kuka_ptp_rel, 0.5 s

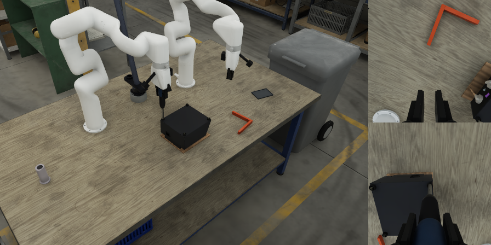R joints 10 -20 25 127 8 71 121, 363 -91 278, 1 0 -100, -100 0 -1, 34. L joints 7 -19 -3 131 -1 67 33, 440 308 259, 2 -1 -100, 49 -87 1, 14. Camera 1377 -847 1172, -57 50 -65, 66 75 1

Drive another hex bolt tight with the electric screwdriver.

R: PTP_REL {A1 0.05, A2 -0.09, A3 0.05, A4 0.21, A5 0.06, A6 -0.13, A7 0.05}
R: GRIP(0.0)
